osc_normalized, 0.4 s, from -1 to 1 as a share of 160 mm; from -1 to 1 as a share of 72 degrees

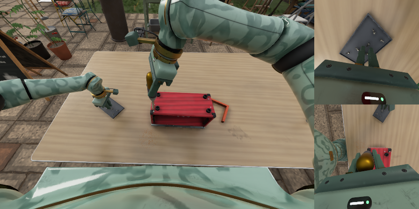R 380 22 321, -5 34 -94, 99 16 0, 34. L 488 301 32, 0 0 -100, -99 15 0, 11. Base. Head 0 57. Camera 140 0 590, 54 0 -84, 0 -100 0

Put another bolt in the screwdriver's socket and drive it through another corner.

[0.000, 0.000, 0.000, 0.000, 0.000, 0.000, 0.57, 0.002, 0.001, -0.024, 0.000, 0.001, -0.109, 0.80, 0.000, 0.000, 0.000, 0.000, 0.000]
